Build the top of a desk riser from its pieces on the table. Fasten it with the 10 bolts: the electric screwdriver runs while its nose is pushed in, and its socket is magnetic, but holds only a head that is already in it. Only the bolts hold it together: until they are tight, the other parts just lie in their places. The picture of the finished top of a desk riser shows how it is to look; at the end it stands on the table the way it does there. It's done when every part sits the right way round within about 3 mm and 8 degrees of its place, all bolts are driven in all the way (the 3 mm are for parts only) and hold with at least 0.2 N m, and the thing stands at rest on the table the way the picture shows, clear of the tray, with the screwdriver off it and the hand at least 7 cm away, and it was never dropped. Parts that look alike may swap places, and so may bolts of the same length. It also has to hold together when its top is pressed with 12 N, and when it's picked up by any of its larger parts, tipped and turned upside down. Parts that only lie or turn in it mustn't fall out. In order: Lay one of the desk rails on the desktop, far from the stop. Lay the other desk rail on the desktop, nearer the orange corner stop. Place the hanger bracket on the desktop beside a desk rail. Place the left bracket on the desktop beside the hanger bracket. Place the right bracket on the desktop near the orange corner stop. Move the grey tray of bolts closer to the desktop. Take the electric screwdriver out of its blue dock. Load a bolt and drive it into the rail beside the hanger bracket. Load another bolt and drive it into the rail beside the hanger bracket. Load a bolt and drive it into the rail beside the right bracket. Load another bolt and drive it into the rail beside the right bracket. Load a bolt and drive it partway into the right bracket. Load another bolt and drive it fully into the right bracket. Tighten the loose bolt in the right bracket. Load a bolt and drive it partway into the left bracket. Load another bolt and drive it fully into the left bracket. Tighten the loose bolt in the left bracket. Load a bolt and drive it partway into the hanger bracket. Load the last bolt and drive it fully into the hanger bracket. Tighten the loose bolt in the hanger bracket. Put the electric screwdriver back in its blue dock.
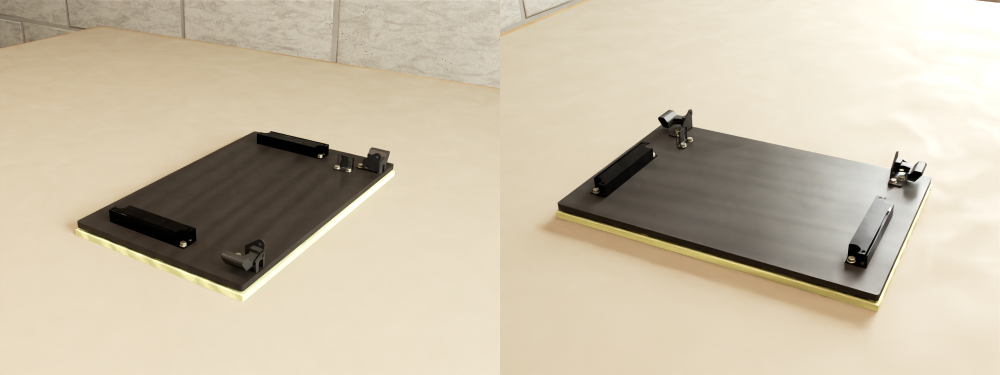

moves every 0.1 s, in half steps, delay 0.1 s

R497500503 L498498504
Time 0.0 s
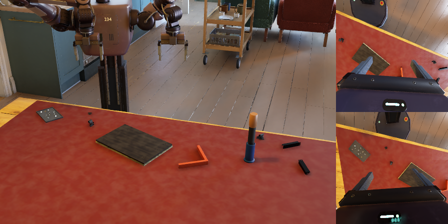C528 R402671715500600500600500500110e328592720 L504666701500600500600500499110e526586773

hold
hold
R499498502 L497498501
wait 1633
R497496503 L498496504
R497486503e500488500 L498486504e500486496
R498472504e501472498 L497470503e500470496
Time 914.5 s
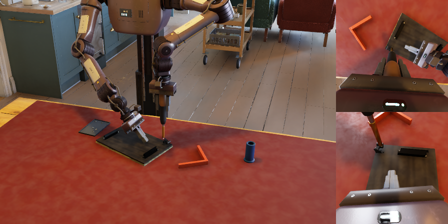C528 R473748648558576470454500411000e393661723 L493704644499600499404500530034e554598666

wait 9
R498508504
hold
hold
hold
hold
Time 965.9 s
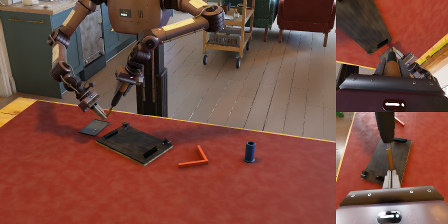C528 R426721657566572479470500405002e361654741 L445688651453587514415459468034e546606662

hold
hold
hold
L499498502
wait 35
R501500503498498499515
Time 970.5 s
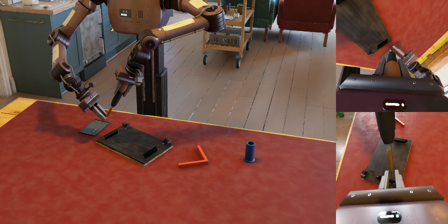C528 R426721657567572479470500404016e361654741 L444688651453587514414458470034e546606662

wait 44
R497494503 L504492502
R491492505 L506486501
R491492505 L516478498500502500500
R496494505500502500484 L528476497497504497500
R514500502499504502500 L544482495492510492500
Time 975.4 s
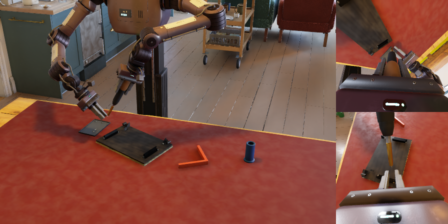C528 R425720657567572479470500405016e360653742 L447685650453587514414459471034e548605663

R536508498501506503500 L559494495490514489500e515476506
R560518493501506503500e534520482 L574510495486520483500
R579526488500508504500 L587524494481528479500e514484508
R591530487502508505500e551534474 L596532496482530475500
R591524481500510504500 L595526493482532475500e512484507
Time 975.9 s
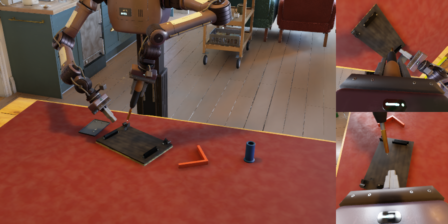C528 R439725655563574476465500406000e366656740 L466687648470595509405470493034e553601666

R590530484501510503500e556528472 L595534497485532474500
R588526483499508502500e549516462 L588530492484532476500e507488505
R584530488501508503500 L580536497489528476500
R578526486500508504500e551496459 L563530497491522481500
R563532490500508504500 L543534501495516487500
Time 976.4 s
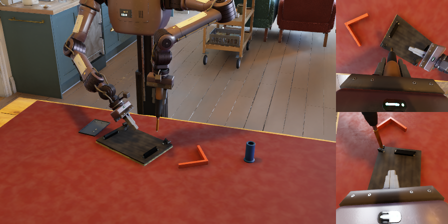C528 R464734650559576472457501410000e381662731 L490697645494600501403494524034e557598668

R543534492e539496471 L526530500497510492500
R524534500e526492474 L512520503
R506532501498502499500 L500512504
R499528502
R500522504e513494486
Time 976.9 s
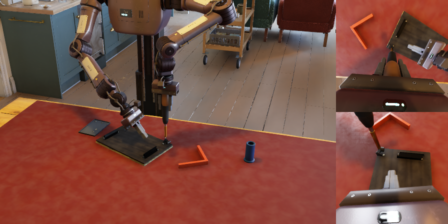C528 R473743648557577470454500411000e390661724 L495705645499600500405499530034e557600668

R500514504500500500500 L499496502498500499500
R497510501
R499508502
R499504502
R500504504
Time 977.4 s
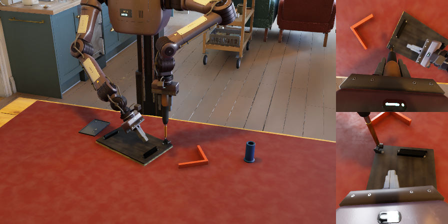C528 R473747647557577470454500411000e392660723 L496705645499600499405500530034e557600668

R498504504
R498504504
R499504502
hold
R498506504
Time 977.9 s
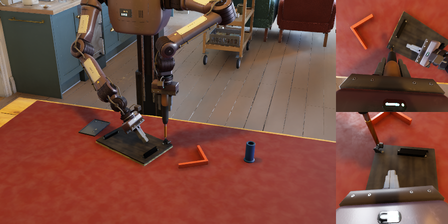C528 R473748648557576470454500411000e393660723 L495704645499600499405500530034e557600668

R498508504
hold
hold
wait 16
L499496502
hold
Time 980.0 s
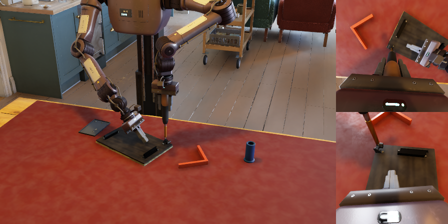C528 R473748648558576470454500411000e393660722 L495705645499600499405500530034e557600668

hold
hold
hold
hold
hold
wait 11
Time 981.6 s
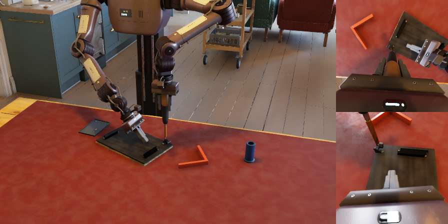C528 R473748648558576470454500411000e393660722 L495704645499600499405500530034e557600668

hold
hold
hold
hold
hold
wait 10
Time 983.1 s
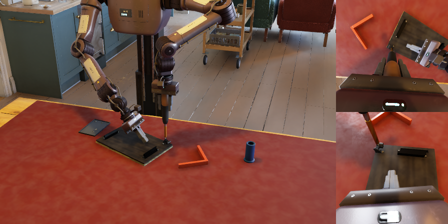C528 R473748648558576470454500411000e393660722 L495704645499600499405500530034e557600668

hold
hold
hold
hold
hold
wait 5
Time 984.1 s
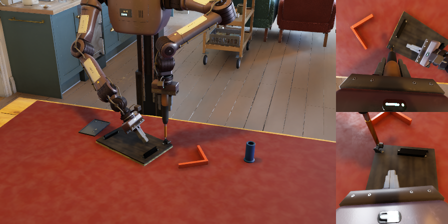C528 R473748648558576470454500411000e393660722 L495704645499600499405500530034e557600668

hold
hold
hold
hold
hold
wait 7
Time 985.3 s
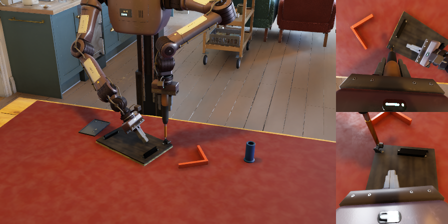C528 R473748648558576470454500411000e393660722 L495704645499600499405500530034e557600668

hold
hold
hold
hold
hold
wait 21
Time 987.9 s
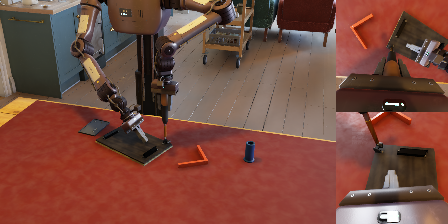C528 R473748648558576470454500411000e393660722 L495704645499600499405500530034e557600668

hold
hold
hold
hold
hold
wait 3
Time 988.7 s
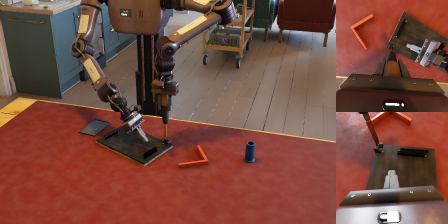C528 R473748648558576470454500411000e393660722 L495704645499600499405500530034e557600668

hold
hold
hold
hold
hold
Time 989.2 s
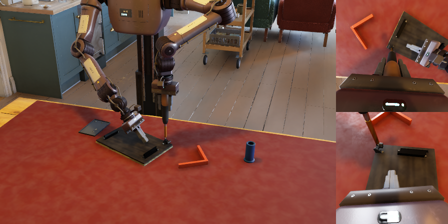C528 R473748648558576470454500411000e393660722 L495704645499600499405500530034e557600668

hold
hold
hold
hold
hold
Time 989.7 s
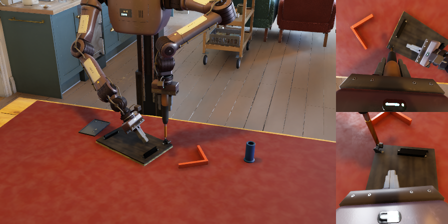C528 R473748648558576470454500411000e393660722 L495704645499600499405500530034e557600668

hold
hold
L499498502
L499502502
L499508502
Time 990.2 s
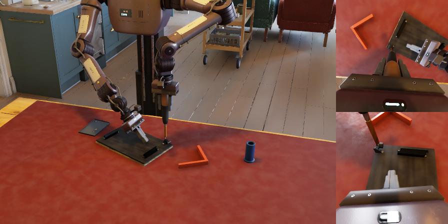C528 R473748648558576470454500411000e393660722 L495705645499600499405500530034e557600668

L499514502
L499518502
L501520503
L501516503
L499510502
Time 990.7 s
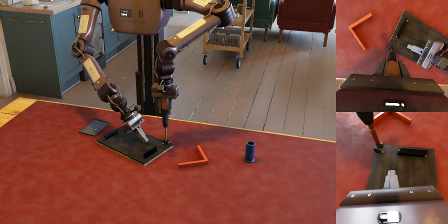C528 R473748648558576470454500411000e393660723 L496709645499600499405500530034e556603668

L497504501
hold
L499498502
hold
L500498504
hold
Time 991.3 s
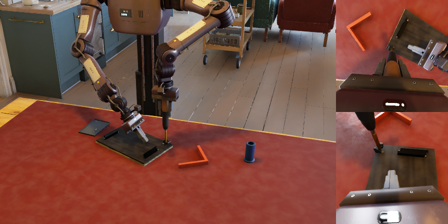C528 R473748648558576470454500411000e393660722 L496711645499600499405500530034e555604667

hold
L499498502
L499500502
L499500502
L499500502
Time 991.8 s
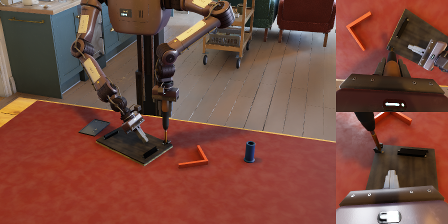C528 R473748648558576470454500411000e393660722 L496712646499600499405500530034e556604667

hold
L499498502
L499498502
hold
hold
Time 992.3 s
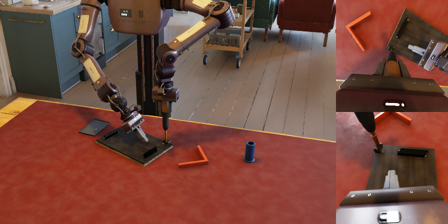C528 R473748648558576470454500411000e393660722 L496713646499600499405500530034e555604667

hold
hold
hold
hold
hold
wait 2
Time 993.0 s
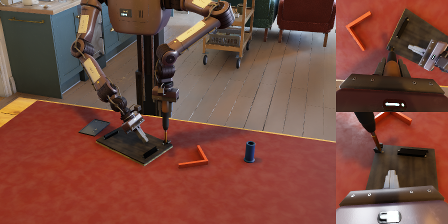C528 R473748647558576470454500411000e393660722 L496713646499600499405500530034e555604667

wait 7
L499498502
hold
L499500502
L499502502
L499502502
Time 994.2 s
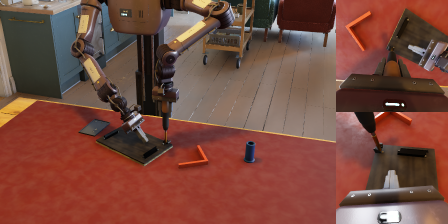C528 R473748647558576470454500411000e393660722 L496713646499600499405500530034e555604667

L499504502
hold
L499504502
L499506502
hold
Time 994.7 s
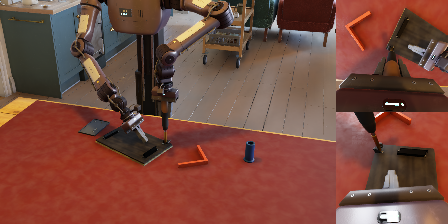C528 R473748647558576470454500411000e393660722 L496713646500600499405500530034e555604667

hold
hold
L502504501
L502506501
hold
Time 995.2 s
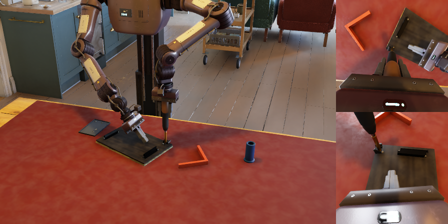C528 R473748647558576470454499411000e393660722 L495713646499600500405500530034e555604667

hold
hold
L499506502
hold
L500506500
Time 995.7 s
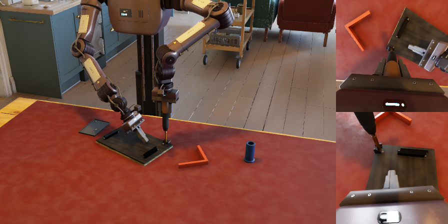C528 R473748647558576470454499411000e393660722 L495714646500600500405500530034e555605667

hold
L501508503
hold
L502508501
hold
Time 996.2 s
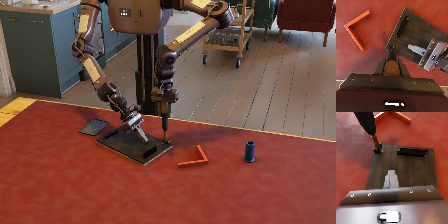C528 R473748647558576470454499411000e393660722 L495714646500600500405500530034e555605667

L502510501
hold
hold
L502512501
hold
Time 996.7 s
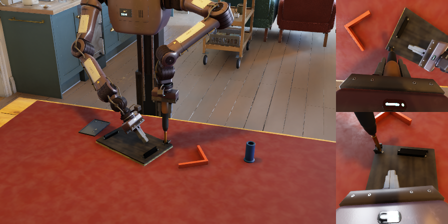C528 R473748647558576470454499411000e393660722 L495714646499600500405500530034e555605667

hold
hold
L503514503
hold
hold
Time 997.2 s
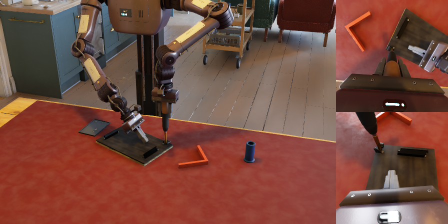C528 R473748647558576470454499411000e393660722 L495714645500600499405500530034e554605667

hold
hold
hold
hold
hold
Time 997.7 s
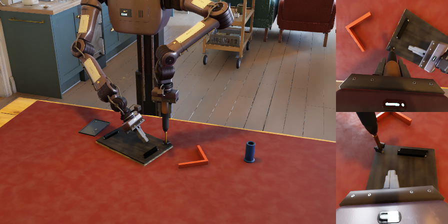C528 R473748647558576470454499411000e393660722 L495714645500600498405500530034e555605667

hold
hold
hold
hold
hold
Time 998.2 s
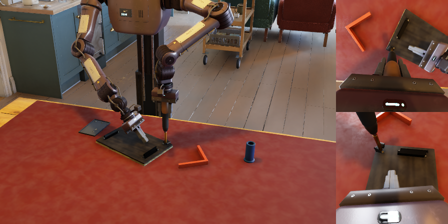C528 R473748647558576470454499411000e393660722 L495714645500600498405500530034e555605667

hold
hold
hold
hold
hold
